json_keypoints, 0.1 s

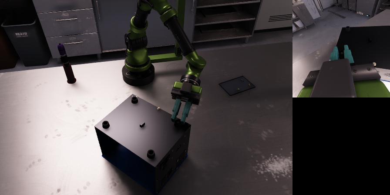R 508 89 969, 81 -46 -36, -50 -87 0, 21. Camera 1039 -63 1587, -72 7 -69, 13 99 -4
{"arm": {"points": [411.1, 144.1, 1013.2, 518.2, 106.4, 969.4, 498.0, 71.0, 969.4]}}

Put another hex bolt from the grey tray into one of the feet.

{"arm": {"points": [411.3, 146.3, 1013.1, 517.6, 107.1, 969.4, 499.1, 74.7, 969.4]}}
